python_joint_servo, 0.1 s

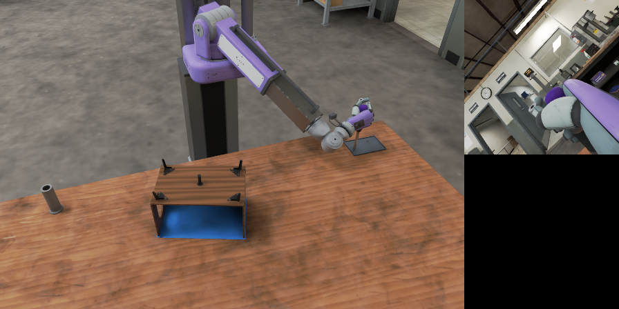R joints -30 63 196 109 -91 -38, 464 486 202, -85 51 13, 53 79 31, 0, tips 36 65 102, 19 31 73, 6 29 74, -8 26 69, -20 27 68. Torso joints 695. Base. Camera 1567 -364 1031, -74 20 -64, 29 96 -3
arm.servo_j([-0.517, 1.100, 0.196, 1.895, -1.584, -0.659])
arm.gripper.move(0.000)
arm.move_thumb(0.036, 0.065, 0.102)
arm.move_index(0.019, 0.031, 0.073)
arm.move_middle(0.006, 0.029, 0.074)
arm.move_ring(-0.008, 0.026, 0.069)
arm.move_little(-0.020, 0.027, 0.068)
torso.move(0.695)
base.move(0.000, 0.000, 0.000)

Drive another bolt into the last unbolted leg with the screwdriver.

arm.servo_j([-0.503, 1.117, 0.219, 1.841, -1.688, -0.616])
arm.move_thumb(0.034, 0.068, 0.100)
arm.move_index(0.019, 0.030, 0.067)
arm.move_middle(0.005, 0.029, 0.073)
arm.move_ring(-0.009, 0.029, 0.053)
arm.move_little(-0.018, 0.027, 0.053)
